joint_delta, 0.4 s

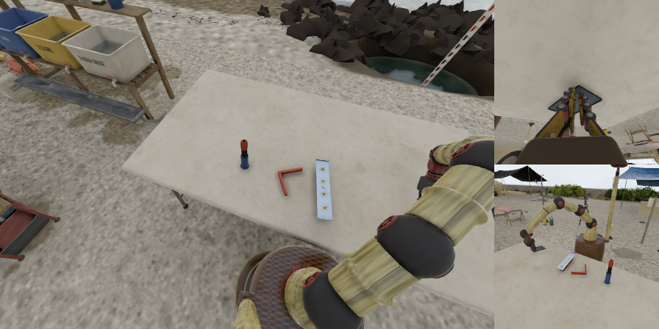R joints 42 47 14 72 -31 67 -42, 419 -526 44, -52 -17 -84, 30 -95 1, 6. Torso joints 141. Base. Camera 46 194 859, 52 9 -85, 16 -99 0

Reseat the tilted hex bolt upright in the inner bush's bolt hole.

R462402532590553448637495 B500500500
